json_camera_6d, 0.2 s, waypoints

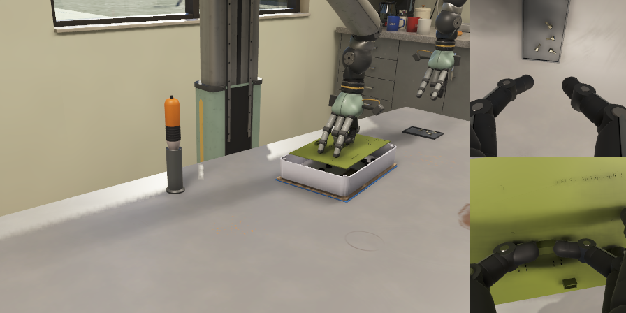R 292 -27 1304, -10 96 26, -63 14 -76, 13, tips 0 -17 129, 23 78 145, 0 13 130, -23 78 145. L 678 -209 1616, 0 94 35, 66 -26 71, 29, tips 0 24 145, 23 -103 129, 0 -22 146, -23 -102 129. Base. Camera 514, 1 -94 -35
{"right": {"position": [0.292, -0.027, 1.304], "rotation": [0.769, 0.237, -0.593, -0.631, 0.140, -0.763], "gripper": 0.013, "thumb": [0.000, -0.017, 0.129], "index": [0.023, 0.078, 0.145], "middle": [0.000, 0.013, 0.130], "ring": [-0.023, 0.078, 0.145]}, "left": {"position": [0.678, -0.209, 1.616], "rotation": [-0.752, -0.232, 0.616, 0.659, -0.260, 0.706], "gripper": 0.029, "thumb": [0.000, 0.024, 0.145], "index": [0.023, -0.103, 0.129], "middle": [0.000, -0.022, 0.146], "ring": [-0.023, -0.102, 0.129]}, "base": [0.000, 0.000, 0.000]}

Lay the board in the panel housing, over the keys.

{"right": {"position": [0.291, -0.014, 1.310], "rotation": [0.769, 0.238, -0.593, -0.631, 0.142, -0.762], "gripper": 0.000, "thumb": [0.000, -0.012, 0.125], "index": [0.023, 0.078, 0.145], "middle": [0.000, 0.004, 0.126], "ring": [-0.023, 0.078, 0.145]}, "left": {"position": [0.678, -0.209, 1.615], "rotation": [-0.752, -0.232, 0.617, 0.659, -0.260, 0.706], "gripper": 0.029, "thumb": [0.000, 0.025, 0.145], "index": [0.023, -0.102, 0.129], "middle": [0.000, -0.022, 0.147], "ring": [-0.023, -0.102, 0.130]}, "base": [0.000, 0.000, 0.000]}
